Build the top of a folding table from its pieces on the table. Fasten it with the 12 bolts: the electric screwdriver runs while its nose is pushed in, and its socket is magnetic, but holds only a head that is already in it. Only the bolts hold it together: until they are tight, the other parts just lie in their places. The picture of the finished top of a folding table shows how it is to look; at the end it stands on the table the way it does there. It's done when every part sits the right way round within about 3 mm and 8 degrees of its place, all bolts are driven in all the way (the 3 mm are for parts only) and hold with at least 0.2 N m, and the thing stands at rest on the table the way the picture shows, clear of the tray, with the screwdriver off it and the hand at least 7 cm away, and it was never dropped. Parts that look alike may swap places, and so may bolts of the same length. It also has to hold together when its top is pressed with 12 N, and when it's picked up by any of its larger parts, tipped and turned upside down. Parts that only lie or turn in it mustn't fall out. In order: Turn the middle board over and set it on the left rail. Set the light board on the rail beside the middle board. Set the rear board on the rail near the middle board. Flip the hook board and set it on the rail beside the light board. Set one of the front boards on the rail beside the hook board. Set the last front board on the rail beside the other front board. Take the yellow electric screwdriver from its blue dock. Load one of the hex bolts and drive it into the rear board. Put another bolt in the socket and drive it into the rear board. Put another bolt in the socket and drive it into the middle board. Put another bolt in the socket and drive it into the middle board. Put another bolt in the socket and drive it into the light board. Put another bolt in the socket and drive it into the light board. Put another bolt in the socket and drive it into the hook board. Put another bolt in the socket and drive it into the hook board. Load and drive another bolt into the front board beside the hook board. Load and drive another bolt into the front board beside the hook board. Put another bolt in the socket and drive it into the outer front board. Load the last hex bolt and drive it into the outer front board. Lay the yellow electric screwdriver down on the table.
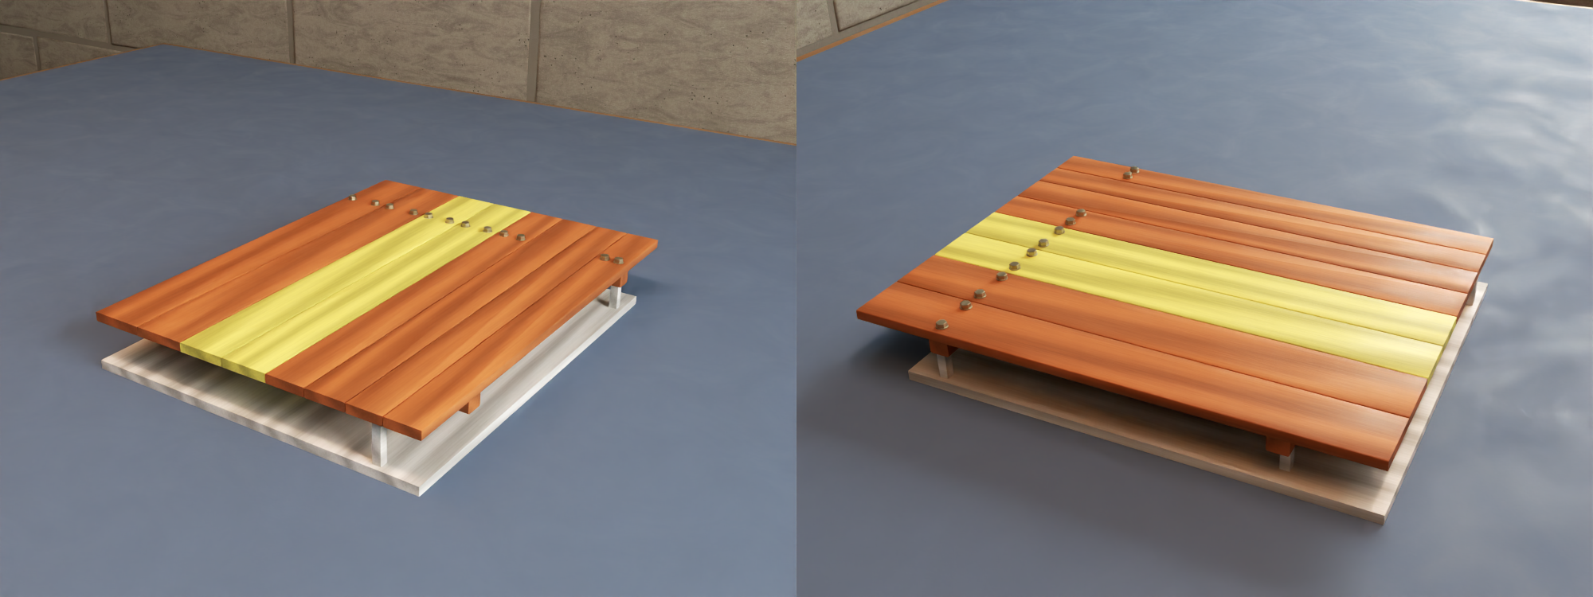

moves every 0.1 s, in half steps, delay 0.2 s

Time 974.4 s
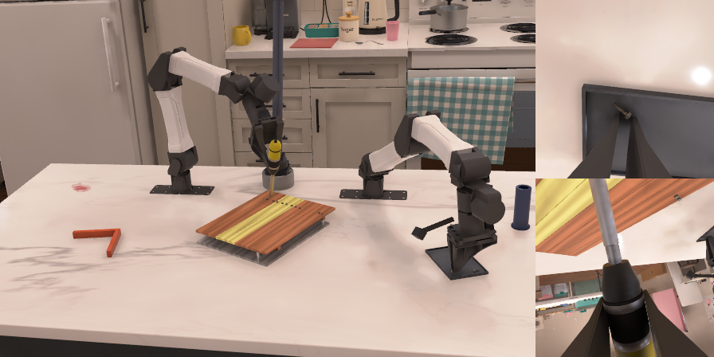C522 R493676704530562427594496535032 L603715622516599497482506598011

L500486498
L500486498
L504488499500500500500
hold
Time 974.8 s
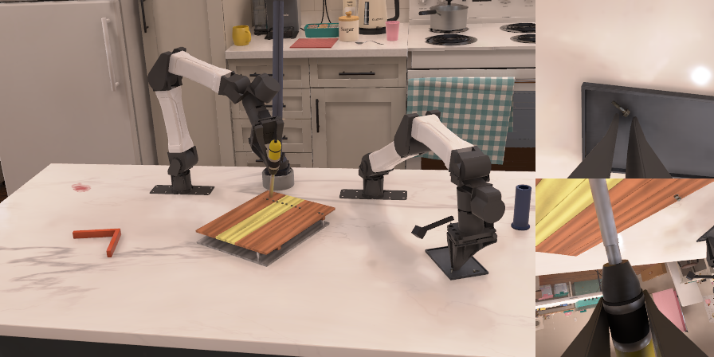C522 R493676704530562427594496535032 L602713622516599497483506598011

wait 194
L499500504502502500500
L499496504
L499492506500508500500
L495486505498520500500
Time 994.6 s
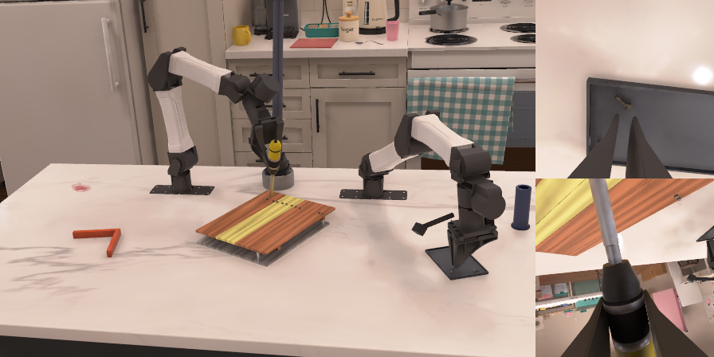C522 R493676703530562427594496535032 L602712621516599496483507598011

L493480506498530498500
L495478503498536498500
L494478501497538497504
L493480497495540497500
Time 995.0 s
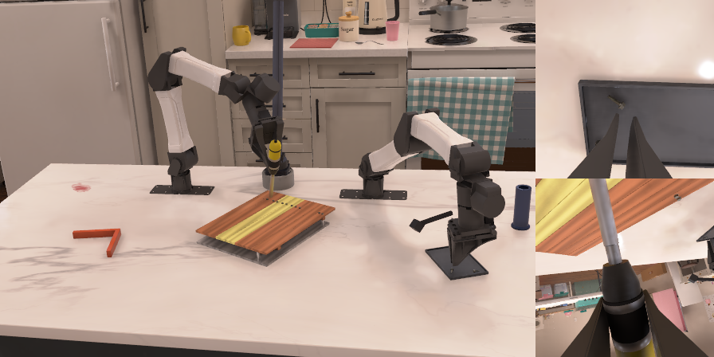C522 R493676703530562427594496535032 L601711622515599495492506599011

L493482495495540497497
L493484497498540498500
L492486500498540498500
L493486497497540497500
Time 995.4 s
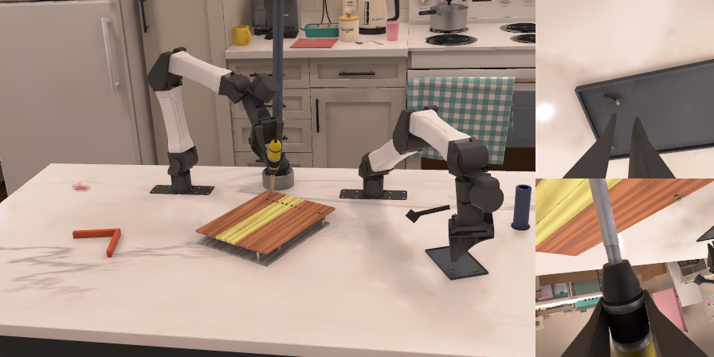C522 R493676704530562427594496535032 L601708623515598490521507598015

L494492499497540497500
L492492502497540497500
L492492502497540497500
L492490500497540497500
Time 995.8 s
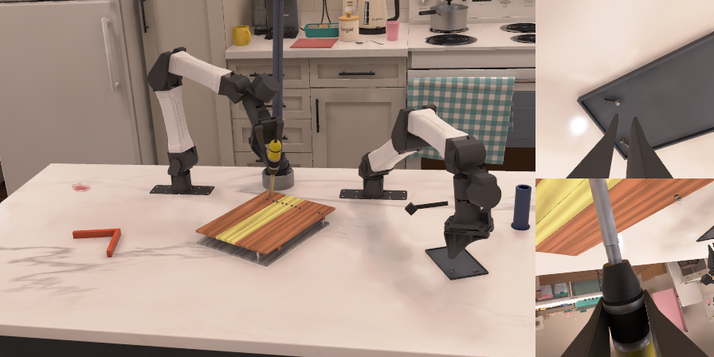C522 R493676703530562427594496535032 L600707623514598487544506590012

L493492497497540497500
L493492497497540497500
L491494498498540498500
L491494498498540498500
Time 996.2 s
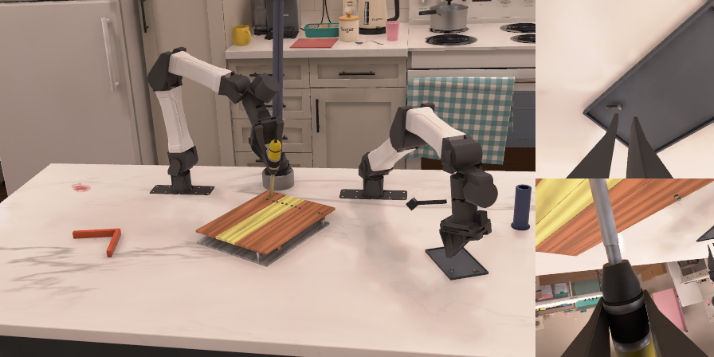C522 R493676704530562427594496535032 L598707624511598482569505573012

L491496496497540497500
L493496495497540497500
L493498495497540497500
L495498495497538497500
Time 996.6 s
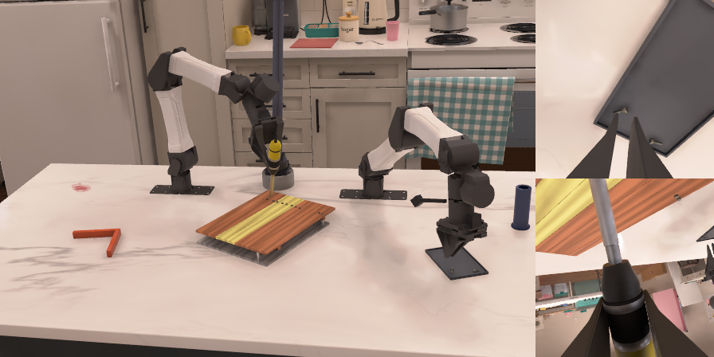C522 R493676704530562427594496535032 L597707624508598480586504552012

L495502495499540494500
L497504495499540494500
L497506497499540496500
L499508496500540498500
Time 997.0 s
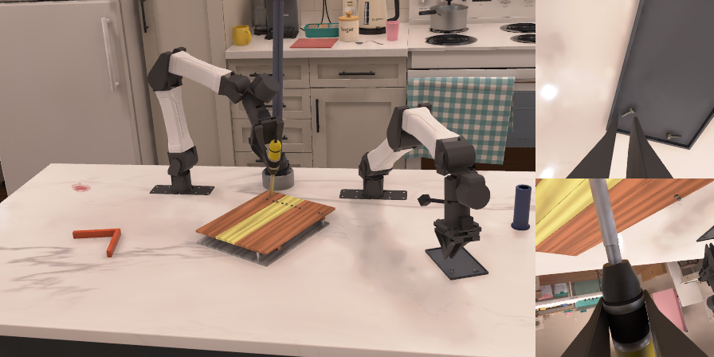C522 R493676704530562427594496535032 L596708624505597478596501527012

L501510496499540496500
L503512493499540496500
L503516493499538496500
L505516493499538496500
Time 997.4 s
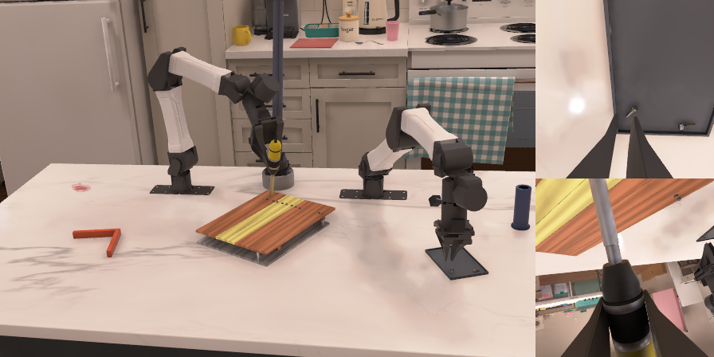C522 R493676703530562427594496535032 L596708623502597477600499503012

L505518495499532496500
L503512495500524498500
L500510498502516500500
hold
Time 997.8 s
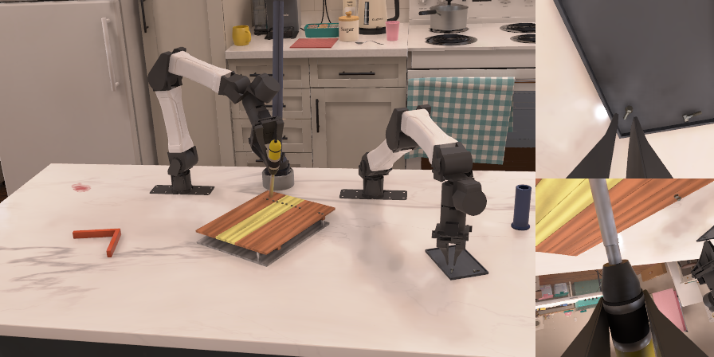C522 R493676703530562427594496535032 L598711622499597477597495476012

hold
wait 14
L500510500
L504516499
L504522501
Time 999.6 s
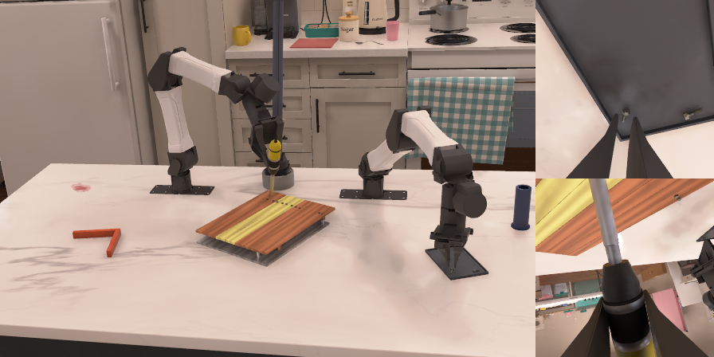C522 R493676703530562427594496535032 L599712622498597477595495470012

L506522501
L506518501
hold
hold
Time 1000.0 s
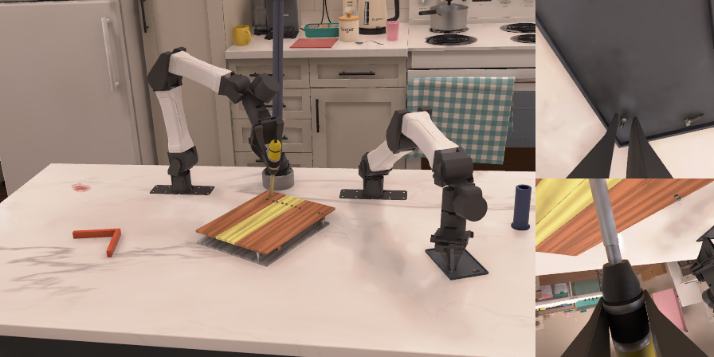C522 R493676704530562427594496535032 L600714622498597477595495469012

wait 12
L502510502500500500495
hold
L506510501
L504510501
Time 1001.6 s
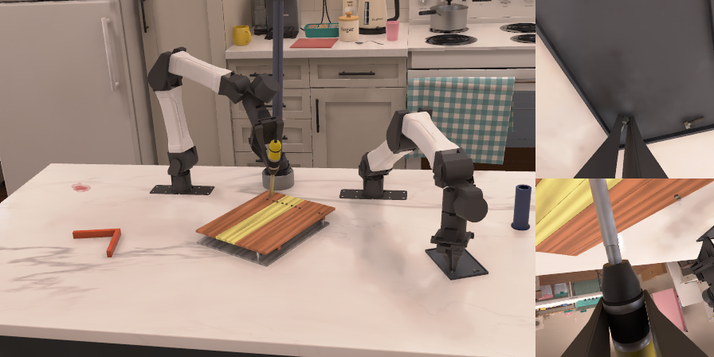C522 R493676704530562427594496535032 L599714622498597477595494470006

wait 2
L505508503
L506504507
L506502511500500500500
L505502515
L505500515
hold
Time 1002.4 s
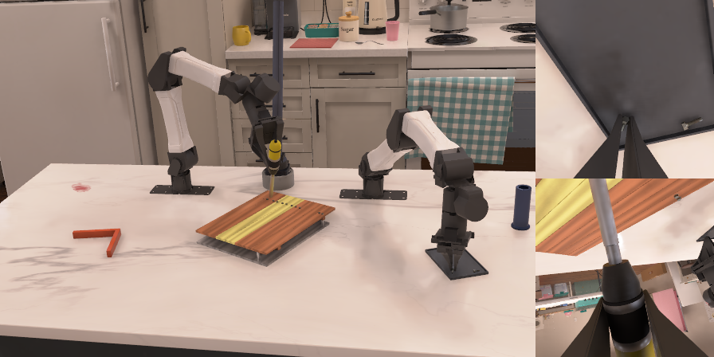C522 R493676703530562427594496535032 L600714622498597476595494470006

L503500503500500500505
hold
L500500502
hold
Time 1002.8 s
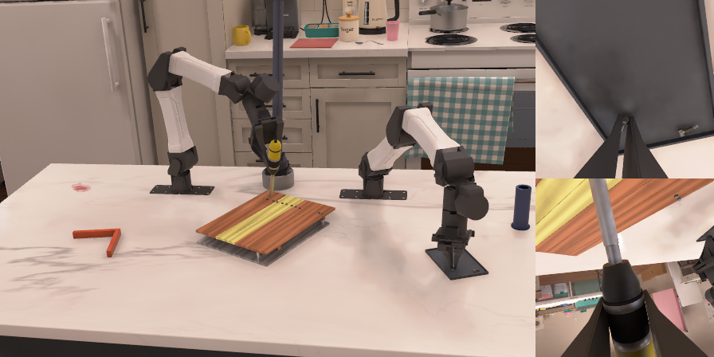C522 R493676704530562427594496535032 L601714624499597477595494470010

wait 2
L500498500
L497492497
L498488492
L496488489500500502500
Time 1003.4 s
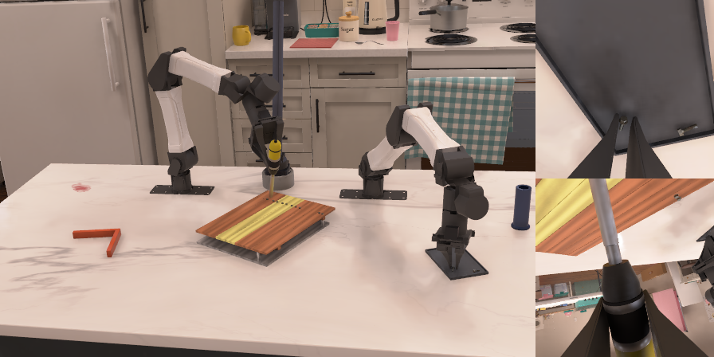C522 R493676703530562427594496535032 L600714624499597477595494470011

L494494491502500502500
hold
hold
L494504501
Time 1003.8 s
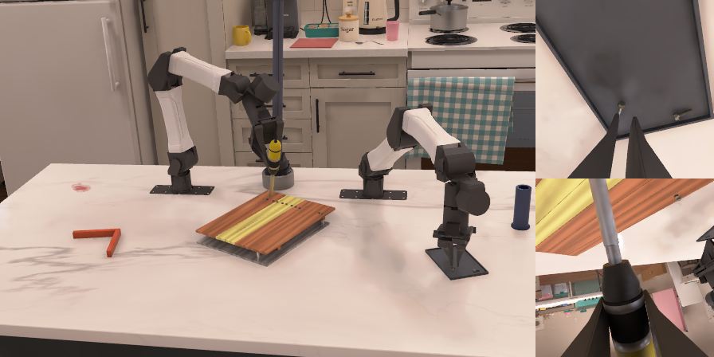C522 R493676703530562427594496535032 L600711622499597476595494470011

hold
hold
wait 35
L496510501
L494518501502498502500
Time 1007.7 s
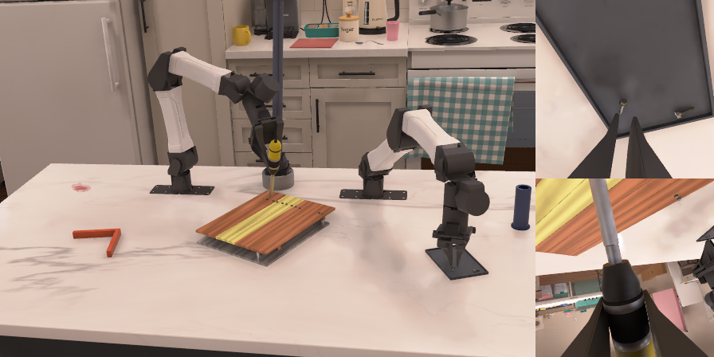C522 R493676703530562427594496535032 L600711622498597476595494470011

L494524501502496502500
L492526502
L492520500500498500500
hold
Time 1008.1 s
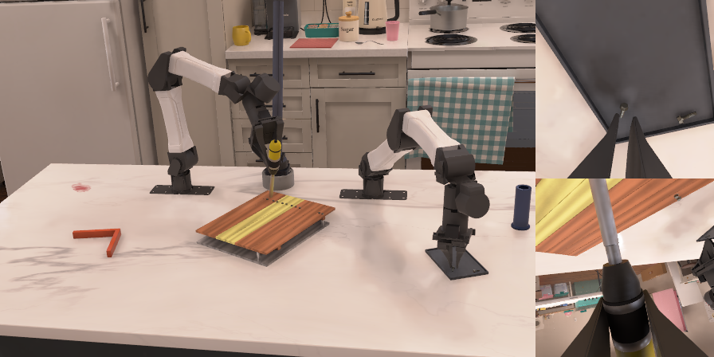C522 R493676703530562427594496535032 L600713622498597477596495471011

hold
hold
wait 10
L496510499502500502489
hold
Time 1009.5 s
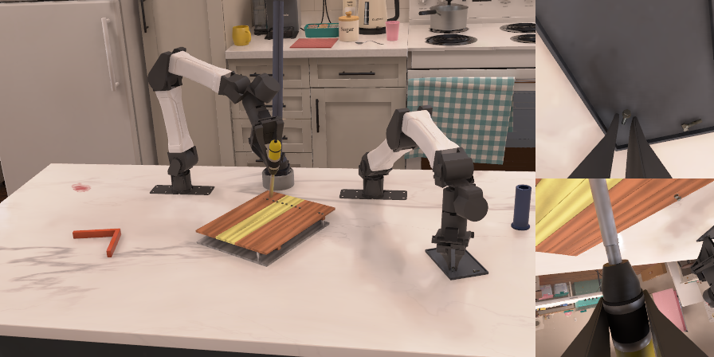C522 R493676703530562427594496535032 L599714622499597476596494472011

hold
hold
hold
hold
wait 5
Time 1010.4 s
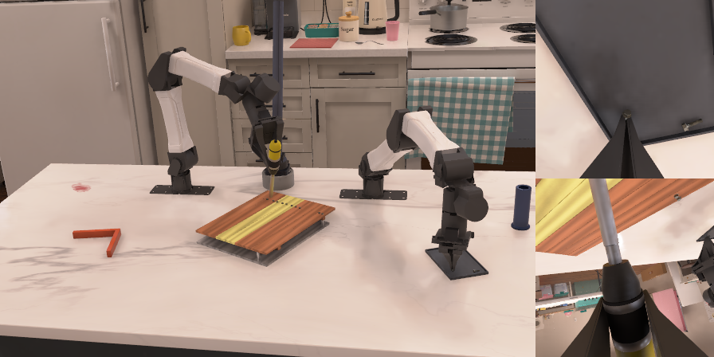C522 R493676703530562427594496535032 L599714622499597477596495472001

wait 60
R514464487 L496506501
R514460487 L498500500500500500500
R515452483 L491490506500496502500
R520442479488502484500 L478476513504492507500
R531436473485502477500 L465468526506484511500
R537436463480502474500 L446464534508478517500
R541436454477502470500 L435468538508474519500
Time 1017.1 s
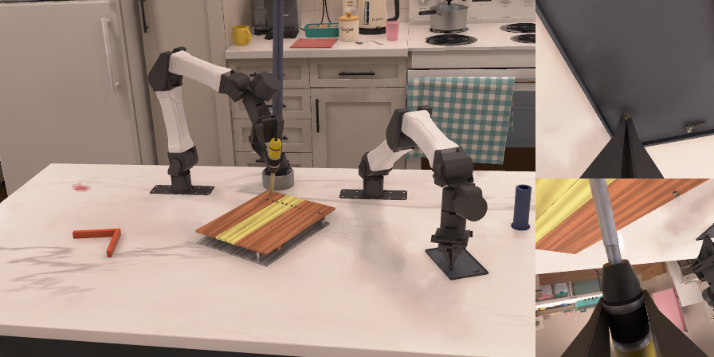C522 R493674703531561427594495535032 L598713623497598478597497474001

R545432450477502468500 L431474543510470520500
R542430448476502466500 L434482547512470518500
R538430449475502469500 L432484547514470517500
R535430452473502469500 L432484547516470517500
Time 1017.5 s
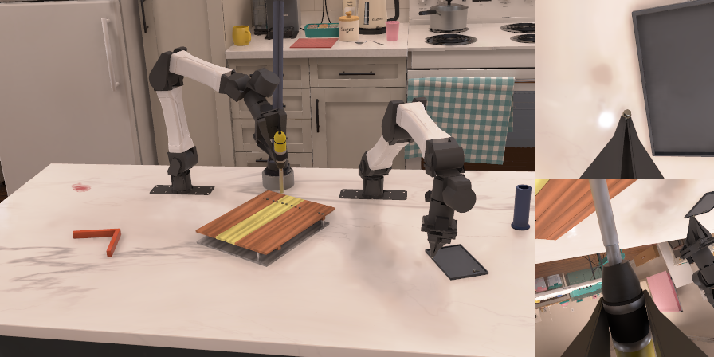C522 R498670699536554424593488536032 L588708629490598483599508488001

R532432456473502469500 L432484545516470517500
R528432459475500469500 L434482547516470517500
R526432460475500469500 L437478550515470515500
R526430460473500469500 L439476552517470515500
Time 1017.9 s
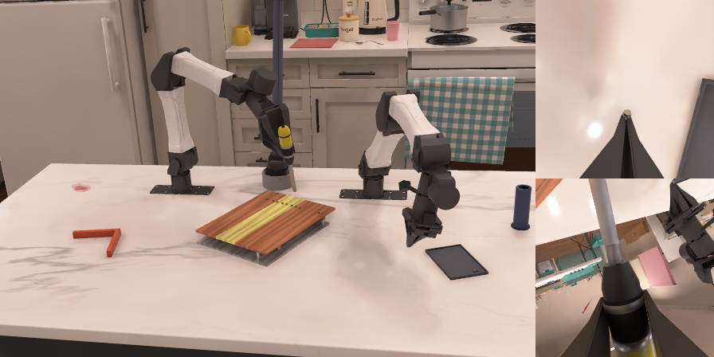C522 R504664691542539418590479537032 L573706640480598491597521514001

R527428462471500469500 L439476550519470514500
R525430464471500467500 L442478545519470512500
R519430465471500467500 L444478545519470512500
R514432468471500469500 L446478544519470512500
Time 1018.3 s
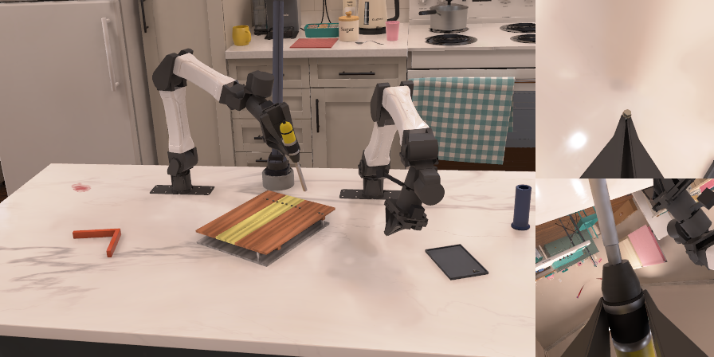C522 R507661685547526416587472540032 L562702649472596498589527536001

R512428469471500469500 L448476542521470512500
R512426471471500467500 L446474544523470511500
R509424474471500467500 L448474544521472512500
R503422477469500470500 L450474543521472512500
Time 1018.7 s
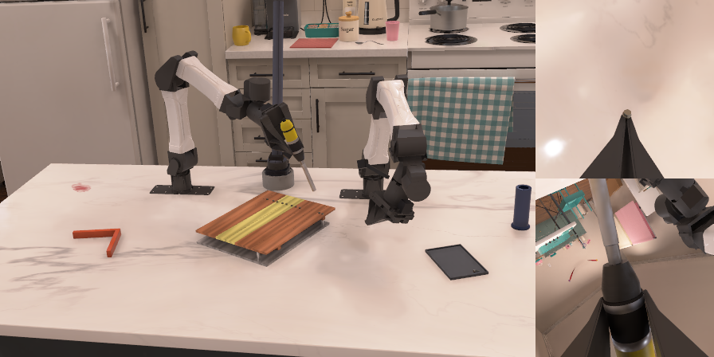C522 R510658680549512414584467543032 L551698657464593504577528557001

R497420478469500470500 L452474543522472510500
R498422482471500469500 L454472543522470510500
R499428486472500473500 L458470544524472509500
R502440491477498476500 L462470541525472511500
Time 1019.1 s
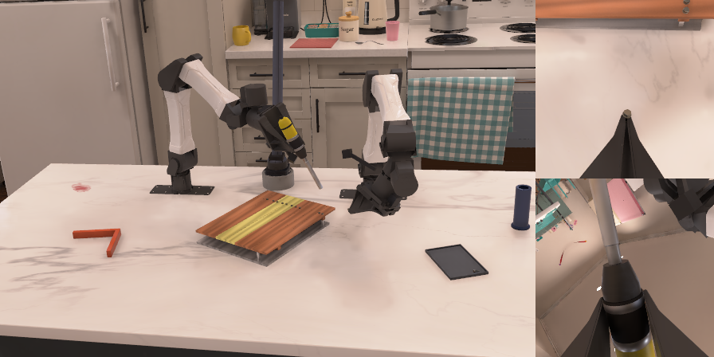C522 R510654675549497413580462546032 L541694665456589510562523575001

R505454497482498481500 L464474534522474510500
R508458498 L469480529520478508500
R506456499485500485500 L478486523513484505500
L487490515
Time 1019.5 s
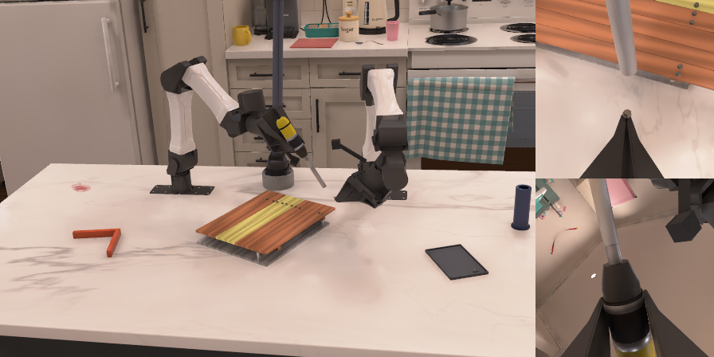C522 R511654673549489413578460549032 L534689672448584514545513588001

L493494508502496502500
hold
R500440502
hold
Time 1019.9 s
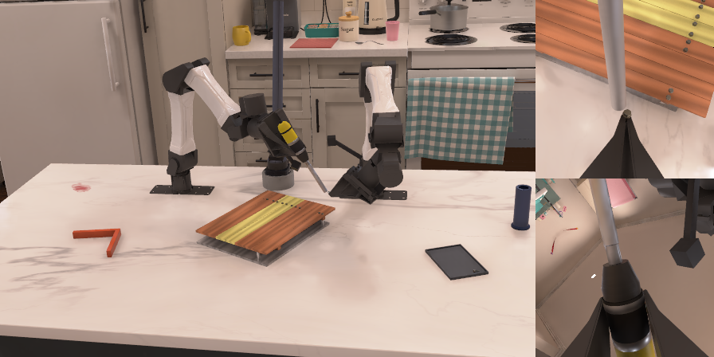C522 R512656673549489413578461549032 L531687675445582516539508592001

L498498502
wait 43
L498496498493504504500
L500496498483510506500
L495498497477514509500
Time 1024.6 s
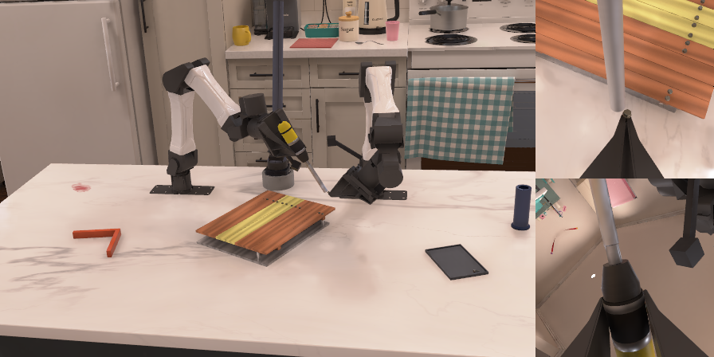C522 R512656673549489413578461549032 L531687676445582516538508592001

L492496493475516509500
L491494494481512508500
L493490495
L493488497
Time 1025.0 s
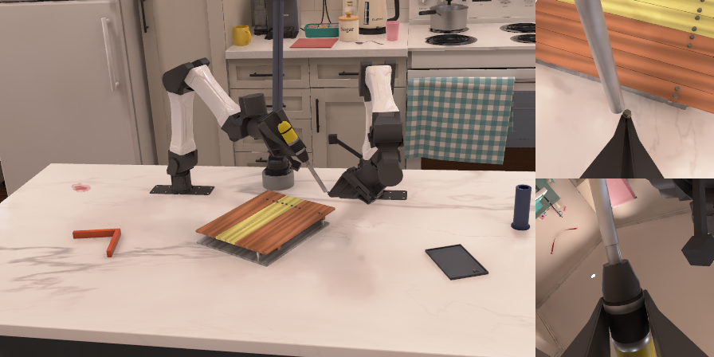C522 R512656673549489413578461549032 L530687675442581510545521587001

L493488497
R502442502 L493488497
R502444502
R502448500487500486500 L496494499
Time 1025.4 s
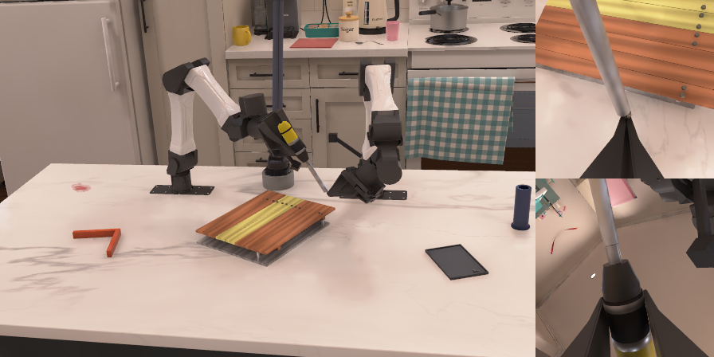C522 R512656673549488413578461549032 L529686674441580509547525585001

L496496499
L495496497500500502500
R504450501 L495498497
R502452500489498488500 L495498495
R502452502
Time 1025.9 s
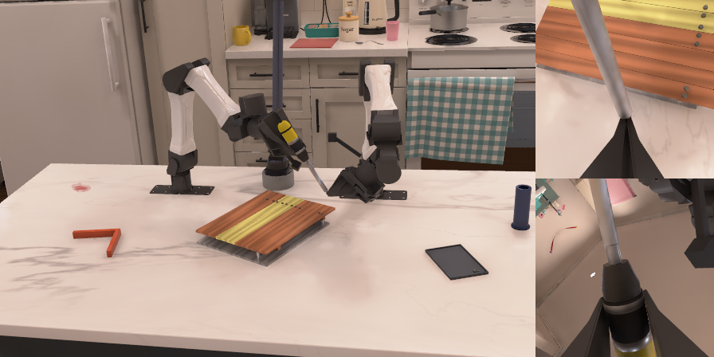C522 R512656673549488413578461549032 L529685673441580508546525585001

R505454503 L493496497
R502456502 L491494496501500504500
R505458503490498490500 L493494497510496500500
R505460503 L496494501522488495500
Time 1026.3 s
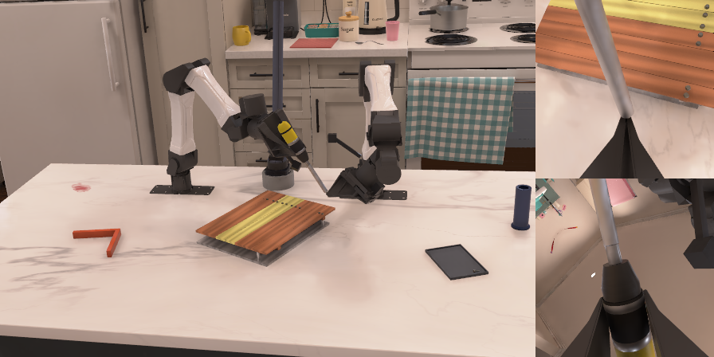C522 R511656673549488413578461549032 L529686673441580509546525585001

R507464505492496490500 L498496502529480492500
R505464503 L497496505530478489500
R505464503494498491500 L495494505527480492500
R508466507494502491500 L497492507520480496500
